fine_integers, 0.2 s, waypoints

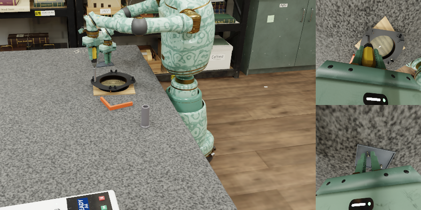R 471 -204 25, 0 0 -100, 83 56 0, 15. L 596 122 189, 0 0 -100, -88 -47 0, 29. Base. Camera 816 2150 975, -25 -84 -47, -96 27 4
47061,-20402,2461,14767,27681,7,1486,59602,12226,18944,-26942,16133,17,2899,0,0,0

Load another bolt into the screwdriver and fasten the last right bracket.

47110,-20382,2422,14770,27687,0,1486,59667,12215,18302,-26947,16118,30,1901,0,1,-1
